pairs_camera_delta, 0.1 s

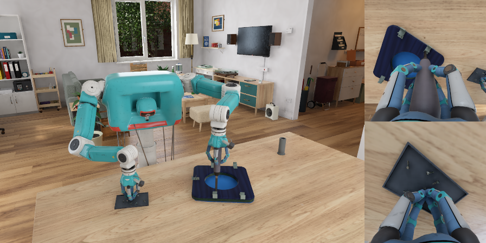R -233 345 1142, 1 95 32, -100 2 -2, 1, tips 0 -6 124, 8 0 124, 0 8 125, -8 0 125. L 152 169 1081, 0 94 33, -30 32 -90, 22, tips 0 17 122, 18 0 122, 0 -18 122, -17 0 122. Base. Camera 703, -2 -95 -32

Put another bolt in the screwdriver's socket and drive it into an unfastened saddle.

R: position x=+0 y=+3 z=+1 grip=-1 thumb thumb_x=+0 thumb_y=+14 thumb_z=-8 index index_x=-19 index_y=+0 index_z=-12 middle middle_x=+0 middle_y=-20 middle_z=-12 ring ring_x=+20 ring_y=+0 ring_z=-12 | L: position x=+0 y=+0 z=+0 grip=-15 thumb thumb_x=-1 thumb_y=-30 thumb_z=-23 index index_x=-41 index_y=-3 index_z=-39 middle middle_x=-2 middle_y=+43 middle_z=-43 ring ring_x=+43 ring_y=-3 ring_z=-43 | base forward=+0 left=+0 turn_left=+0.0
